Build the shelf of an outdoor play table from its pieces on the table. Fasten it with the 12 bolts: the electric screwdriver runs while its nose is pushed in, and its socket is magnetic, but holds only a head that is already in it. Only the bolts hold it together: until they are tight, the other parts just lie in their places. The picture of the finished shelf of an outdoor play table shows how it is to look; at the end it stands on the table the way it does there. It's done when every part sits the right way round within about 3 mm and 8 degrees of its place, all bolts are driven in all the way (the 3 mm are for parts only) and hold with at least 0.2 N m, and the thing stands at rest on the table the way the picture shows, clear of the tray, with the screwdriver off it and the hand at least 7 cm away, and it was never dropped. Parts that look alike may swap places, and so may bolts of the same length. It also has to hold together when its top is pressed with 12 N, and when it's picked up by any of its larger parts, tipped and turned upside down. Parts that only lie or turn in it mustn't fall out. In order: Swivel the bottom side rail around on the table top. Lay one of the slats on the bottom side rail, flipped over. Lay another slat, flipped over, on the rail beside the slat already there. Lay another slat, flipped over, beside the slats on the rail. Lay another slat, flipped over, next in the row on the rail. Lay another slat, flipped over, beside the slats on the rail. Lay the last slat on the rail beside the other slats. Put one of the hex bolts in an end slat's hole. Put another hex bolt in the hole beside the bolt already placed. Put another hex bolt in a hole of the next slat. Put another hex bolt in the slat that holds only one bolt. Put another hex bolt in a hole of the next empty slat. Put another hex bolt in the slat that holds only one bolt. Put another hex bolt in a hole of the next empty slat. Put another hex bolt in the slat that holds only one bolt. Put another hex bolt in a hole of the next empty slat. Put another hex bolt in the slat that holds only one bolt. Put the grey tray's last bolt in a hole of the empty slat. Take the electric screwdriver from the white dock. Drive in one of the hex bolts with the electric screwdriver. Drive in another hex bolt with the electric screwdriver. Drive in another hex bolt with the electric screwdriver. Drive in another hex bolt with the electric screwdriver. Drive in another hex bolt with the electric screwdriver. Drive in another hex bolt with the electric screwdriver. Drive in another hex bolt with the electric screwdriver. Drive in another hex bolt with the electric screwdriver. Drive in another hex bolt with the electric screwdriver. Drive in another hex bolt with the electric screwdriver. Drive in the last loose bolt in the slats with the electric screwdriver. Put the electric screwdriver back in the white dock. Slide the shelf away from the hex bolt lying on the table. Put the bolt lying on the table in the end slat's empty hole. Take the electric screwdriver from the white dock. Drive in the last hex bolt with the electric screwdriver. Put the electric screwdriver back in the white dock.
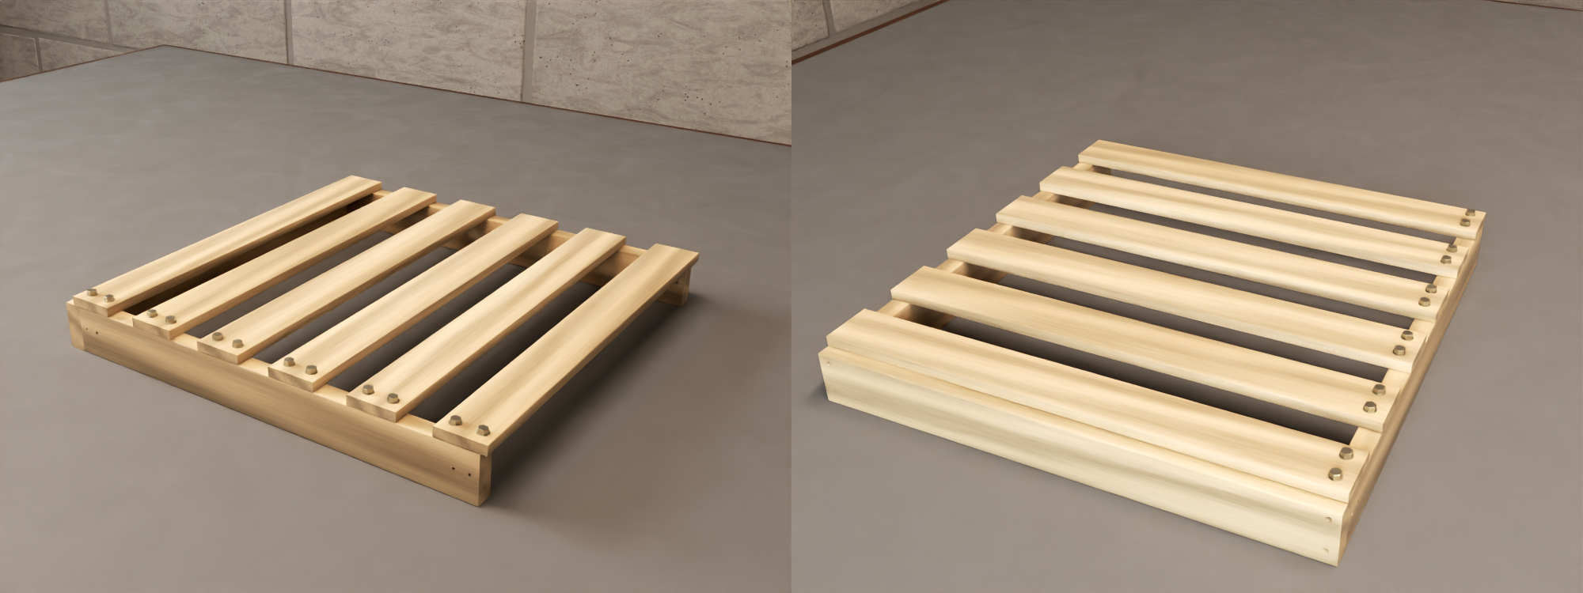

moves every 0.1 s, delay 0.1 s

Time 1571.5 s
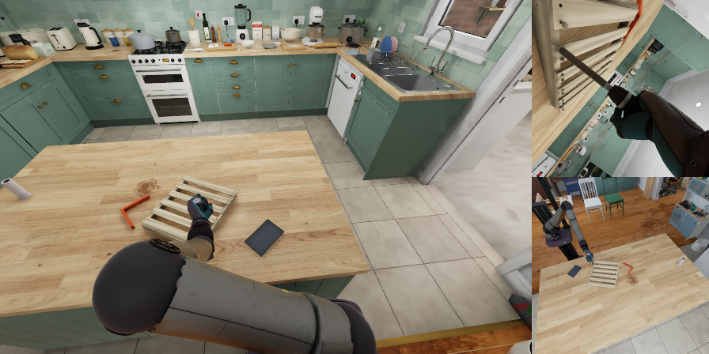C545 R447654374539512591408513537000t535564602i520538567m506537567r491533562l478532560e463567271

hold
hold
Re507495520
R501501499
R501500500500500500500m499510492
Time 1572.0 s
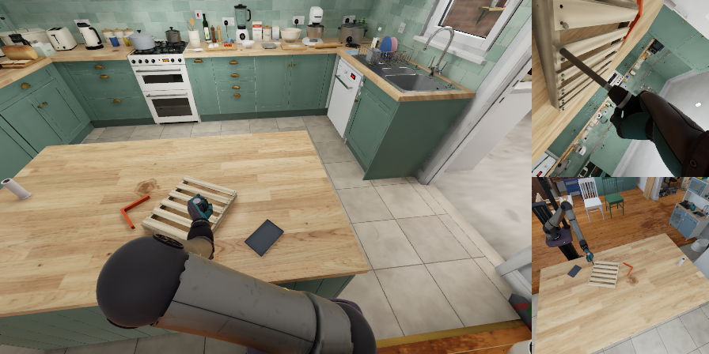C545 R447654375539512591408513538000t535564602i520538567m506537567r491533562l478532560e466564276

R502500501498500501500
R504500504496500502500
R506503510491500504500
R508506515487500506500
R510510519483500507500
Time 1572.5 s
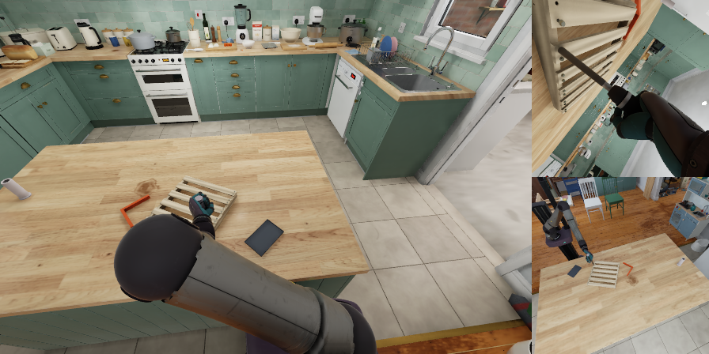C545 R448655377538519590408513536000t535564602i520538567m505537567r491533562l478532560e468562278

R510512521482500508500i501508490
R511514521481500509500
R511514520481500509500
R509511517483500507500m500510493
R507507514487500506500
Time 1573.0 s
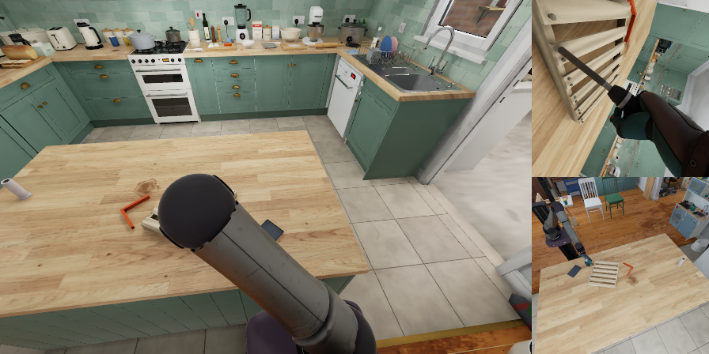C545 R453663386534550579406512533000t535564602i520538567m505537567r491533562l478532560e479556294

R504499508
R502492502
R498487492503499499500
R495483484508500497500
R491481475513500494500r499510491
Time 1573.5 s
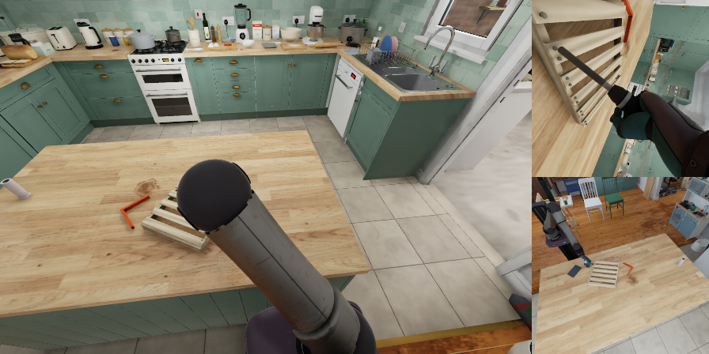C545 R453660386533552579406511532000t535564602i520538567m505537567r491533562l478532560e481554293

R488479469517500493500i500508490m500509492
R487481464518500492500
R487482463519500492500
R487485464518501492500
R488488466517501493500r498510492
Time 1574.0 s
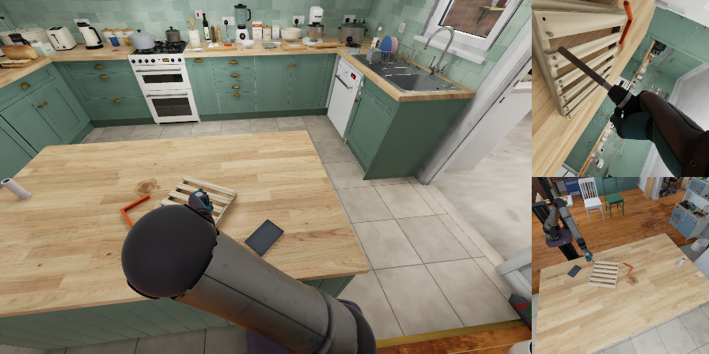C545 R447651372537525589407513535000t535564602i520538567m506537567r491533562l478532560e472557273

R491491473513501494500
R494494481509500496500l499510488
R498496490505500498500
R500498495
hold
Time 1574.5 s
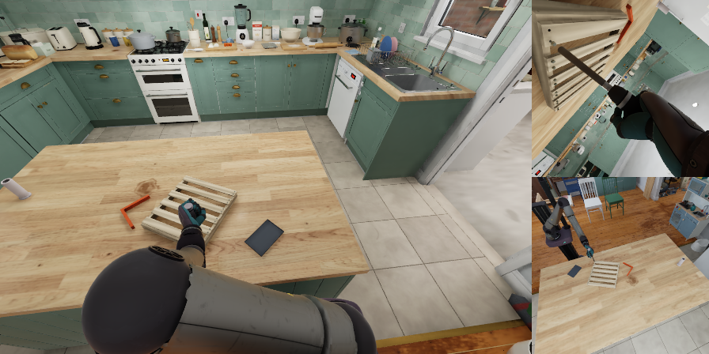C545 R444648364539511592408513537000t535564602i520538567m505537567r490533562l478532560e468560266

Rr499510492
Ri501508490
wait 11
Rl500510488
Rm500510493
hold
hold
hold
hold
hold
hold
hold
hold
hold
Rl499510488
Rm500509492
hold
hold
hold
hold
Rm499510492
hold
hold
hold
Rr499510492
hold
hold
Ri500508490
hold
hold
Rm500510493
hold
hold
Ri501508490
hold
hold
hold
hold
hold
hold
Rm500509492l500510488
hold
hold
hold
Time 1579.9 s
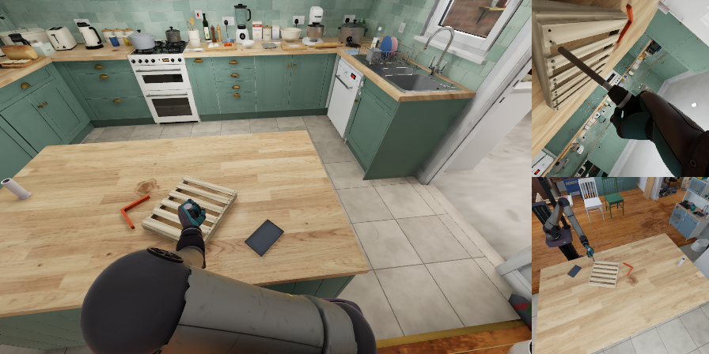C545 R444649364539510592408513537000t535564602i520538567m505537567r491533563l478532560e468560265

hold
hold
hold
hold
hold
hold
hold
hold
Rl499510488
hold
hold
hold
hold
hold
hold
Rm500510493
hold
hold
hold
hold
hold
hold
hold
hold
hold
hold
hold
hold
Rm499509492
Rr499510493
hold
hold
hold
hold
hold
Rm500510492
hold
Rr498510492
hold
hold
Rr499510492
hold
hold
hold
hold
hold
hold
hold
hold
hold
hold
hold
hold
Rr499510491
Rm500510493
hold
hold
Rl500510487
hold
Rr499510492
hold
hold
hold
Rl500510488
Rm500509492
hold
hold
Rl499510488
hold
hold
hold
hold
hold
hold
hold
hold
Rm500510493r498510492
hold
hold
hold
hold
hold
hold
Rl500510489
Rm499510492
Rr499510492
hold
hold
hold
hold
Rl499510488
hold
hold
hold
hold
Rm500510492
hold
hold
hold
hold
hold
hold
hold
hold
hold
hold
hold
Ri500508490
hold
hold
hold
Rr499510492
hold
Ri501508490
hold
hold
hold
hold
hold
hold
hold
Rm500510492
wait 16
Rl500510488
hold
hold
hold
R500500500
R500502501
R500503501
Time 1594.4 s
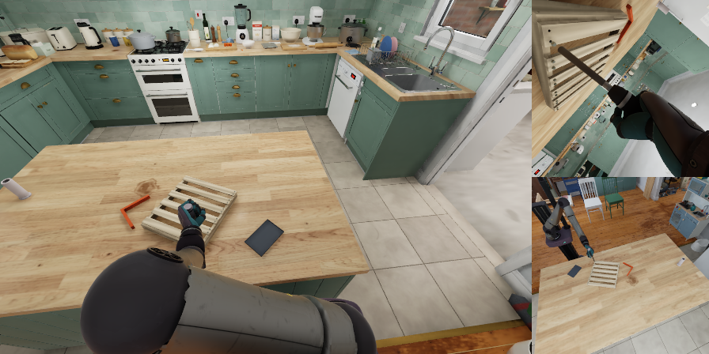C545 R443649364539510592408513537000t535564602i520538567m506537567r491533562l478532560e468561265

R500503501
R500502500
Rm500510493
hold
Rl499510488
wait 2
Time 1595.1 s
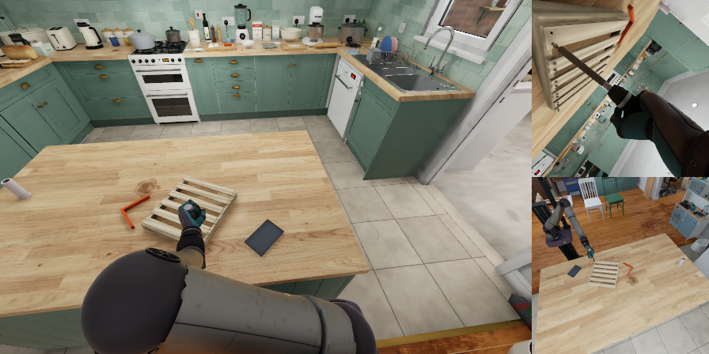C545 R443650365539510592408513537000t535564602i520538567m505537567r491533562l478532560e467562266

hold
hold
hold
hold
Rm500509492
hold
hold
hold
hold
Rm499510492
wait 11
Rm500510493
hold
R502499499
R502499498
hold
hold
hold
Rm500509492
hold
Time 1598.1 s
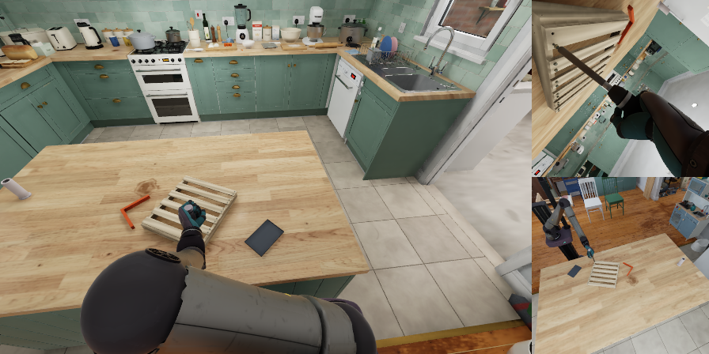C545 R443650364539510592408513537000t535564602i520538567m505537567r491533562l478532560e467562266

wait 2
R502501500
R502502500
R502503500l500510487
R501502499
hold
R501501499
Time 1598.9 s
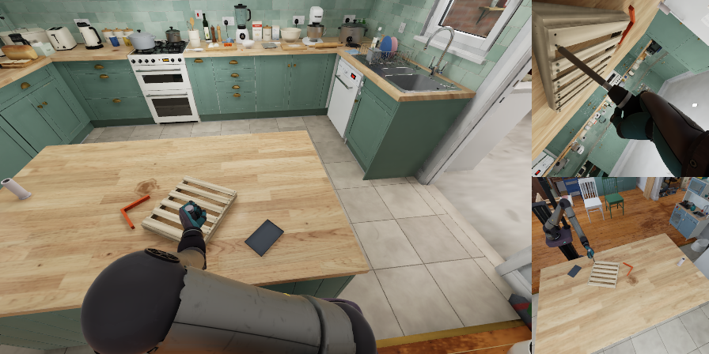C545 R444651365539510592408513537000t535564602i520538567m506537567r491533562l478532559e466563266

R501502500l499510488
hold
R501503500
R501502500
R501502500
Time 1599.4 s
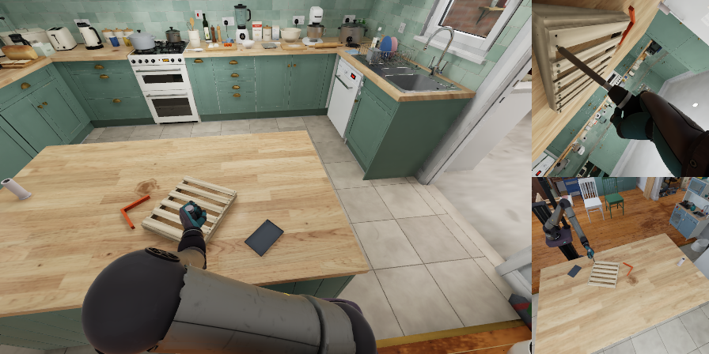C545 R444652365539511592408513537000t535564602i520538567m506537567r491533562l478532559e466563267

R502502500
Rm500510493
R502502500
R501503500
hold
hold
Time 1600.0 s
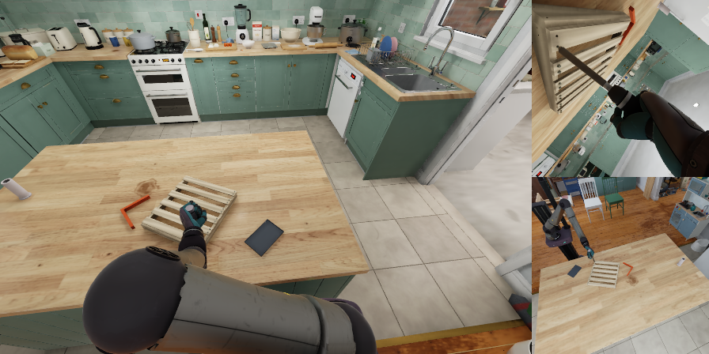C545 R444653365539512592408513537000t535564602i520538567m506537567r491533562l478532559e466563267

Rl500510488
hold
R502502499
hold
hold
R501502500
R501503500
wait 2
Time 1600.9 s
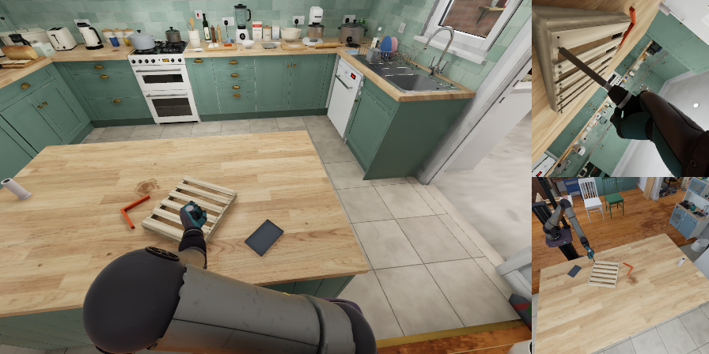C545 R444653365538512592408513537000t535564602i520538567m506537567r491533562l478532559e465563267

hold
hold
hold
hold
R502503499
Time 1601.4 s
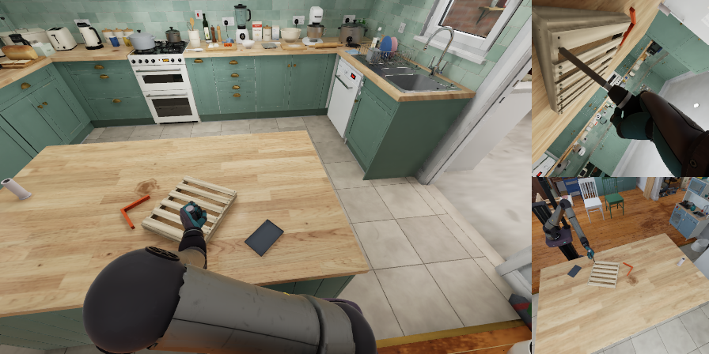C545 R444653365538512592408513537000t535564602i520538567m506537567r491533562l478532559e465563267

hold
Rl499510489
R501502500
hold
Rm499509492
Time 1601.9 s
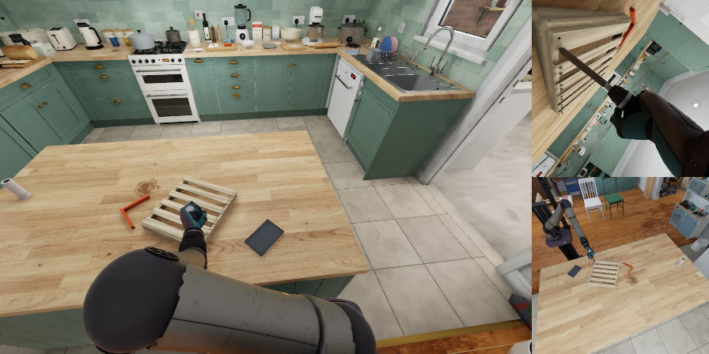C545 R444653365538512592408513537000t535564602i520538567m506537567r491533562l478532560e465564267

hold
R502503499l500510488
hold
R502502499
hold
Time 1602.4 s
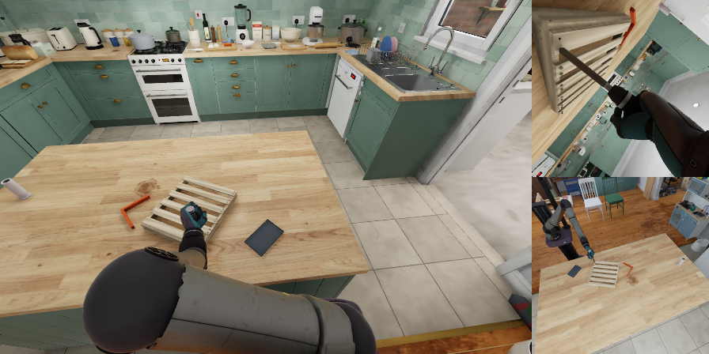C545 R444654365538512592408513537000t535564602i520538567m505537567r491533562l478532560e465564267

R501502500
hold
R501503500m500510492
hold
hold
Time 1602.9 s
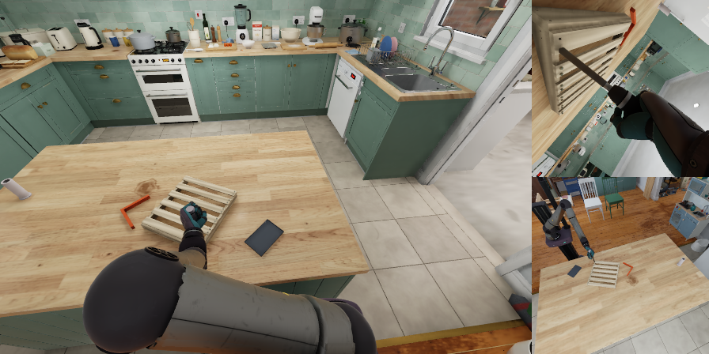C545 R443654365538512592408513537000t535564602i520538567m505537567r491533562l478532560e465564267

R502502499i501508491
hold
hold
hold
Rm500510492
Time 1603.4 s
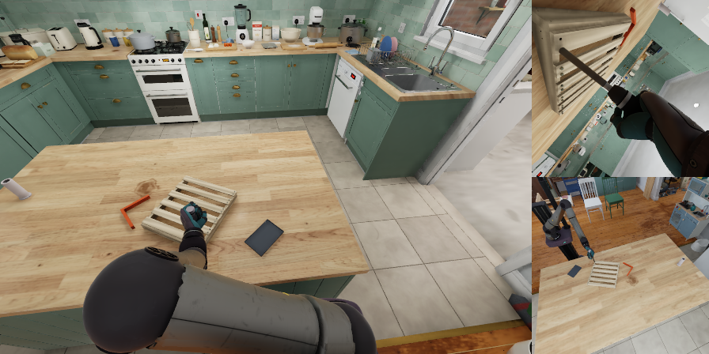C545 R444654365538512592408513537000t535564602i520538567m505537567r491533562l478532560e465564267

hold
hold
hold
hold
R501502500
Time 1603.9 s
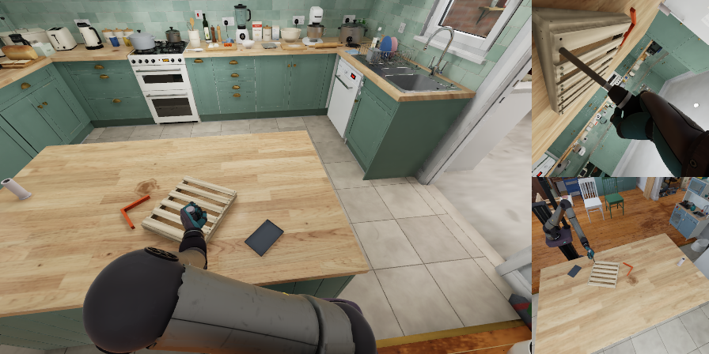C545 R444654365538512592408513537000t535564602i520538567m505537567r491533562l478532560e465564267

R501503500
hold
hold
hold
Ri500508490
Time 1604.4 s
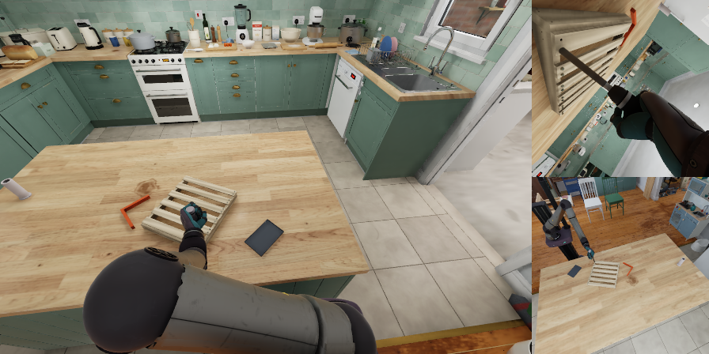C545 R443654365538512592408513537000t535564602i520538567m505537567r491533562l478532560e465564268

hold
hold
Rl499509488
Ri501508490
R502501499
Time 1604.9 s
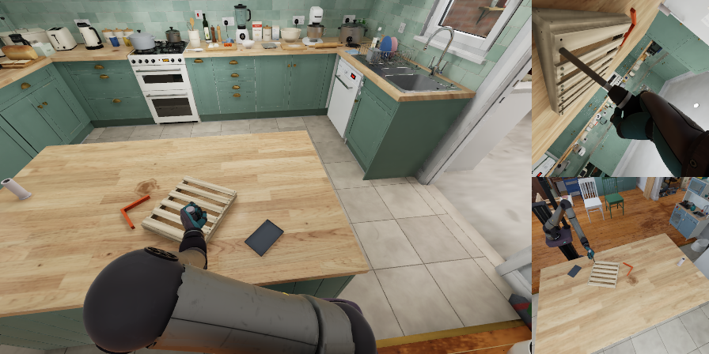C545 R443654365538512592408513537000t535564602i520538567m505537567r491533562l477532560e465564268

R501500499
R502500501498501500500
R504501505495501502500
R506504511490500504500m501510492l500510487
R508507516486500506500
R510510520483500508500
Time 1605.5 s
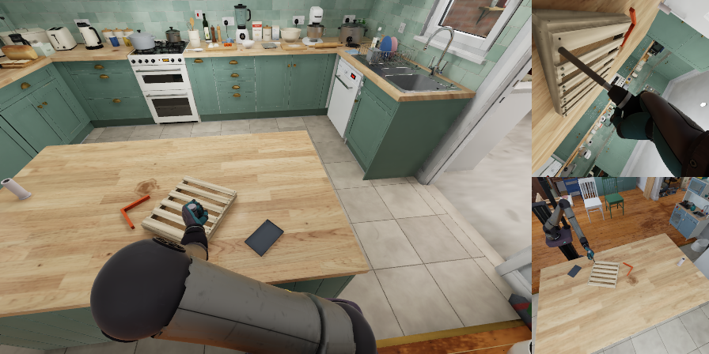C545 R445655368538520590408514536000t535564602i520538567m506537567r491533562l478532559e467562270

R511512521481500509500
R511513521481500509500
R510514520481500508500m499510492
R509511517483500507500
R508507513487500506500
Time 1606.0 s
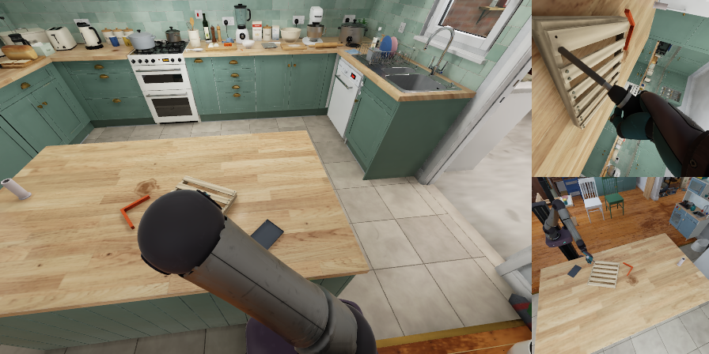C545 R449663378534551579406513532000t535564602i520538567m506537567r491533562l478532559e477555286

R505497507
R503489502498500501500
R499479496504500499500
R497471491508500497500l500510488
R494466485513500495500r498510492
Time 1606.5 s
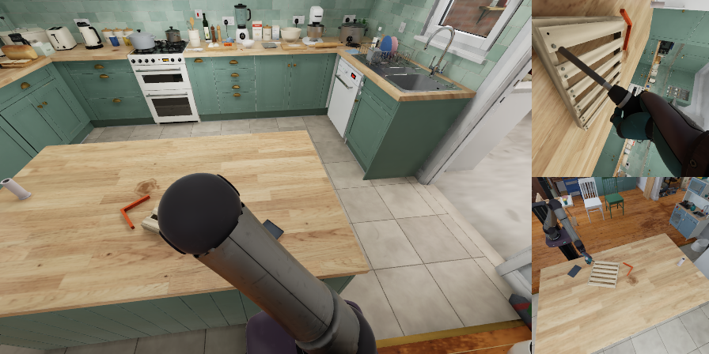C545 R449658378534552579406512532000t535564602i520538567m505537567r491533562l478532559e480552285

R493464481516500493500e492497459
R492466477518500493500
R492470475519500492500
R493475476519501492500r499510492
R493479477517501493500m500510493l499510488
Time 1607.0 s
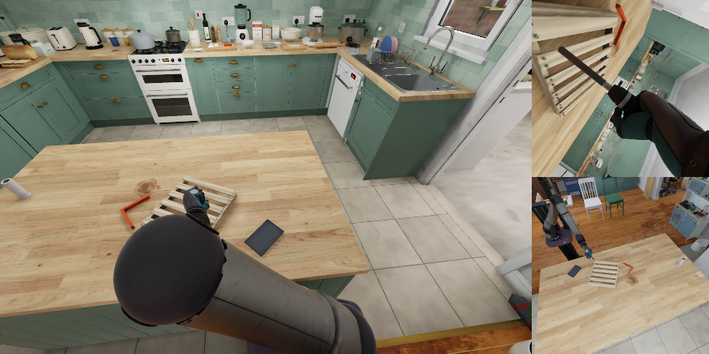C545 R446643369537525589407513535000t535564602i520538567m505537567r490533562l478532559e476552268

R494484482513501494500
R496489487509500496500
R498494493505500498500
hold
hold
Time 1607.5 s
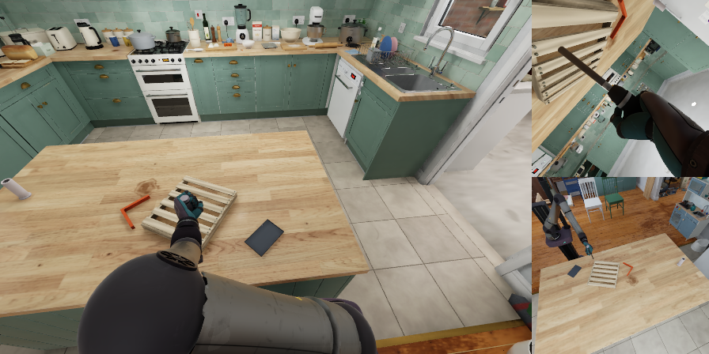C545 R444638364539511592408514537000t535564602i520538567m506537567r490533562l478532559e474554261

R501499499
hold
Rl500510489
hold
hold
hold
Rm499509492
Rr499510492
hold
hold
hold
hold
Rl499510488
hold
hold
Rm500510492
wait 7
Ri501508489
hold
hold
hold
hold
Ri500508490
hold
hold
hold
Rm500510493
hold
hold
hold
Ri501508490
hold
hold
Rr499510491
hold
hold
hold
hold
Rr499510492
hold
Rm500509492
hold
hold
hold
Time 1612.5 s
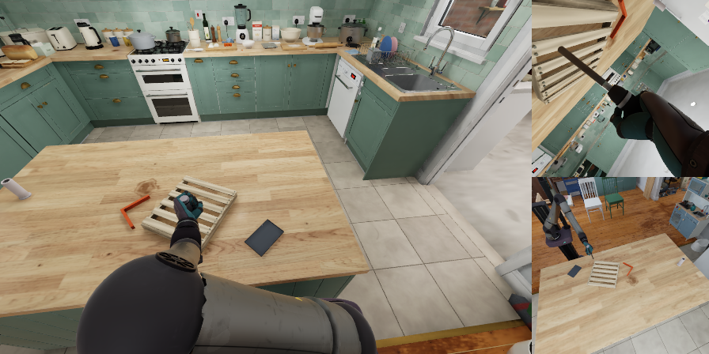C545 R444638364539510592408514537000t535564602i520538567m505537567r491533562l478532560e474554261

hold
hold
Rl500510488
hold
hold
hold
hold
Rm499510493
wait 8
Rl499510489
hold
hold
hold
hold
R501497500m500510492
R501495500
R501491501
R501487501
R502485508
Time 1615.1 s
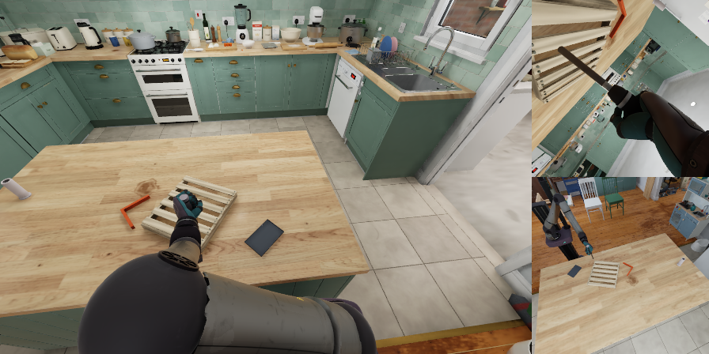C545 R444636365539510592408514537000t535564602i520538567m505537567r491533562l478532560e476553261

R503486517r498510492
R504489531
R505493543
R507496552500501500500i500508491
R508498556500502500500r499510492
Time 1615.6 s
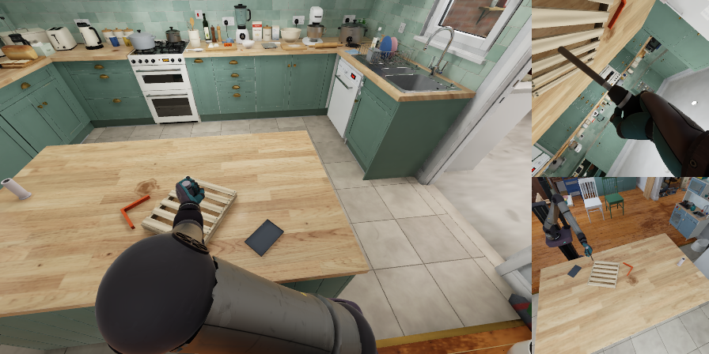C545 R444632376539510591408514538000t535564602i520538567m505537567r490533562l478532560e476552266

R508497556500503500500
R507495557500503501500
R506494557499504501500l500510488
R506493557499504501500
R506493556499504500500
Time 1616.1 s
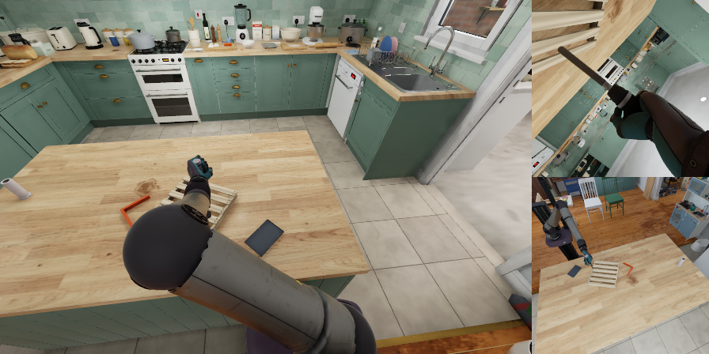C545 R447631402544510589411514543000t535564602i520539567m505537567r490534562l478532560e471559280

R507493556500504500500
R507494556500504501500i501508490
R506494557500504501500
R506494555500504501500r499510492
R504495551500504500500
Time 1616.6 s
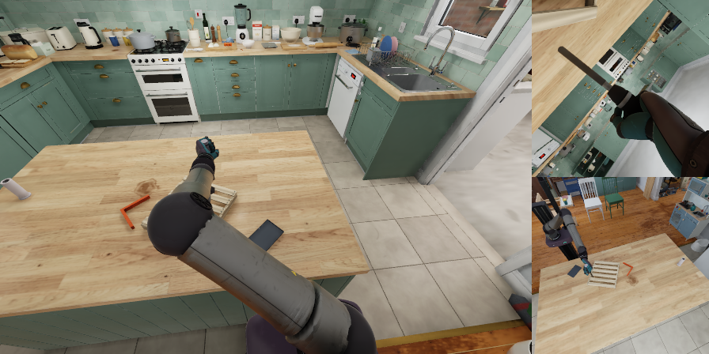C545 R450628430551510585414514550000t535564602i520539567m505537567r490534562l478532560e467573297

R503496541500503501500l499510488
R502496529499502501500
R502496517
hold
hold
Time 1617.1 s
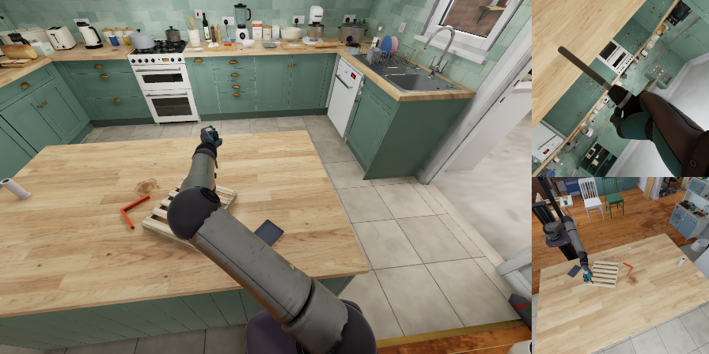C545 R452628443555511583416514553000t535564602i520539567m505537567r491534562l478532560e468582307

hold
hold
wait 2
B500502500
B500506500
B500511500
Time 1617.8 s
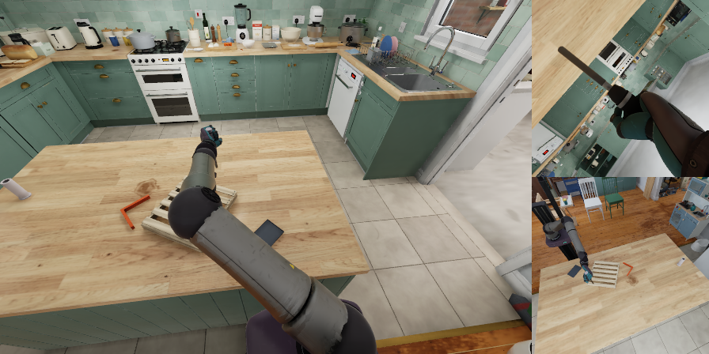C545 R450627443554511583416514553000t535564602i520539567m505537567r491534562l478532560e466581306

B500516500
B500520500
B500524500
B500528500
B500532499
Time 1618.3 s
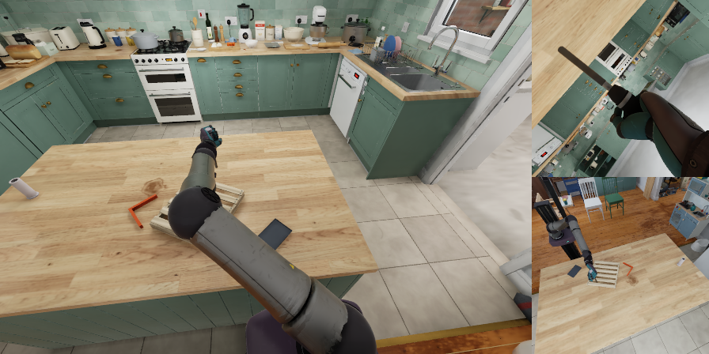C545 R451626444554511584416514552000t535564602i520539567m505537567r491534562l478532560e467580308

B500536499
B500540500
B500543500
B499547500
B499550499
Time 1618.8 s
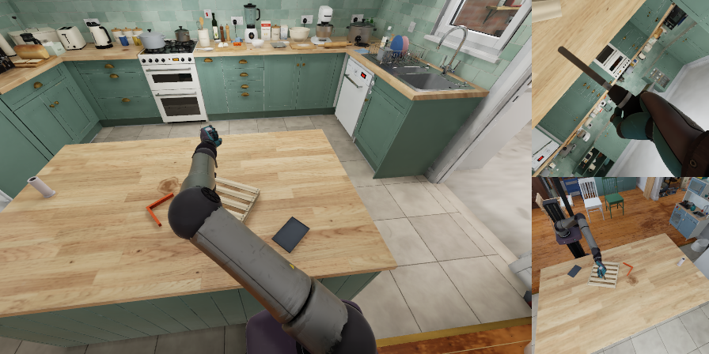C545 R449628442555511583416514553000t535564602i520539567m505537567r491534562l478532560e464581306

B500554499
R502499499 B500556500
B500559500
Rm500510492 B499561499
B499564499
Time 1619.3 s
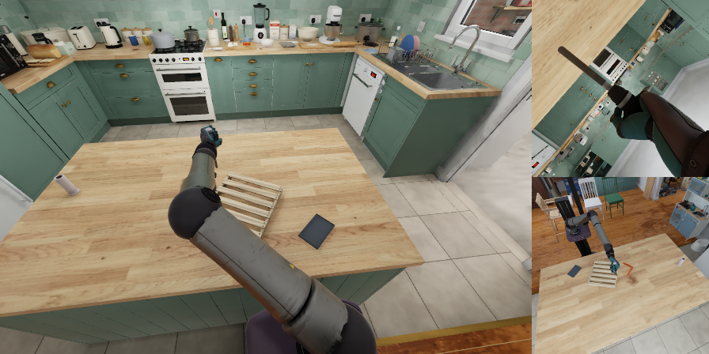C546 R448628444555511583417514553000t535564602i520539567m505537567r491534562l478532560e466582308

B500566500
B500568500
B500569499
B499570499
Rr500510492 B500571499
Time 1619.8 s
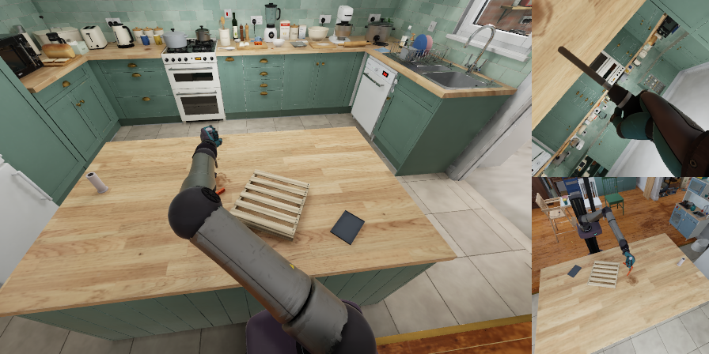C545 R446628440554511584416514552000t535564602i520539567m506537567r491534562l478532560e463582304

B500572499
B500572499
Rr499510492 B499572500
B499572500
B500571499
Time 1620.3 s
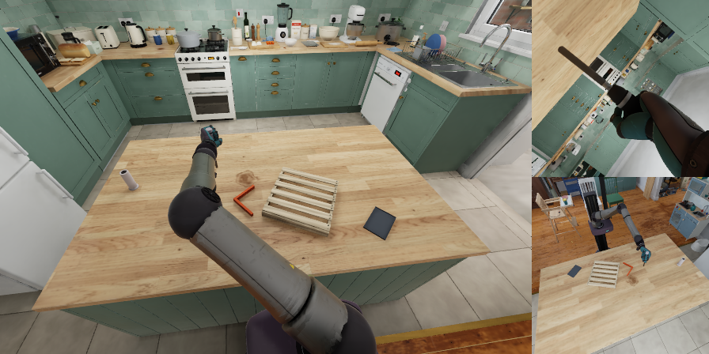C545 R445629443554511583416514553000t535564602i520539567m506537567r491534562l478532560e461582306

B500570499
B500570500
Rr498510492 B499569500
B499567499
B500565499
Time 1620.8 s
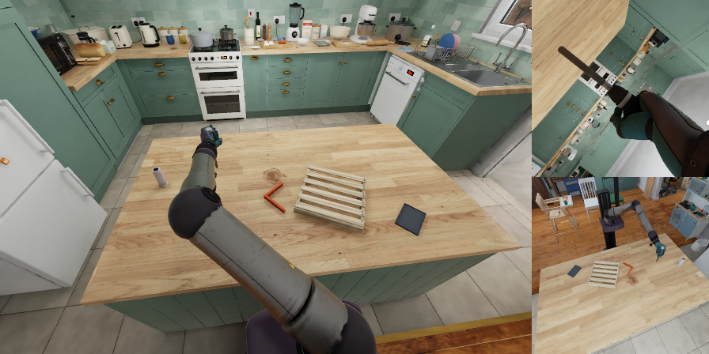C545 R447628442555511583417514553000t535564602i520539567m506537567r491534562l478532560e462582305

B500563499
B500560500
B499558500
B500555500
B500553499
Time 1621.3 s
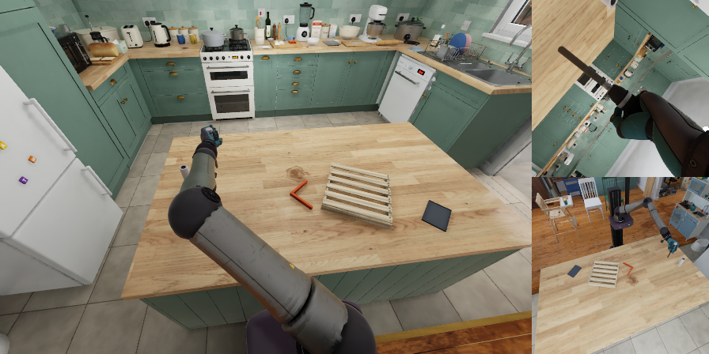C546 R445629441554510583416514553000t535564602i520539567m506537567r490534562l478532560e461583304

B500549499
Rl499509487 B500546499
B500542500
B500538500
B500534500
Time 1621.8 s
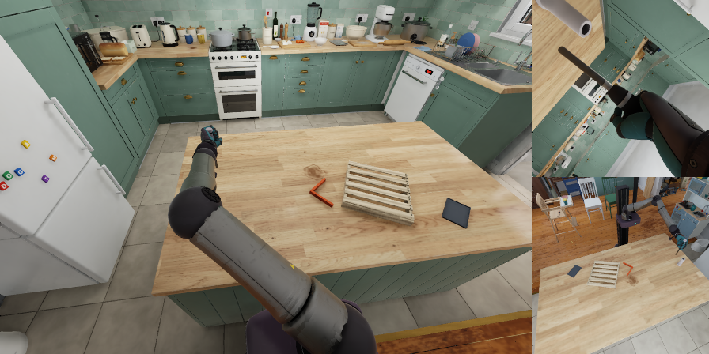C545 R449628444555511583416514553000t535564602i520538567m506537567r490533562l478531559e467581308

Rl500510488 B500531500
B499527500
B499522499
B500518499
B500513500
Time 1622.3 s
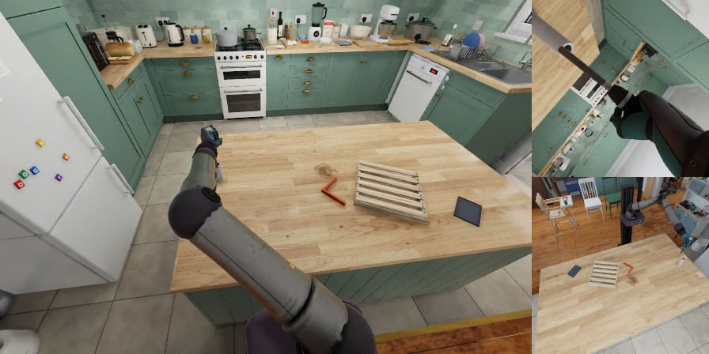C545 R452626445555511583416514553000t535564602i520538567m506537567r490533562l478532559e468580308

B500509500
B500505500
hold
Rr499510492
hold
